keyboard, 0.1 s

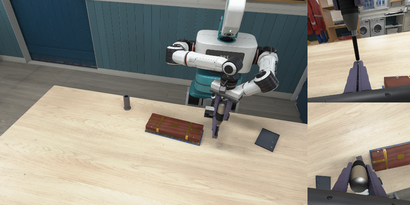R 313 693 780, 1 100 1, -76 0 65, 37. L 316 844 793, -23 24 -94, -97 0 24, 2. Base. Camera 938, 0 62 78, 100 0 0

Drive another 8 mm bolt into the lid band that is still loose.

R> q2 x37 L> r1 x2
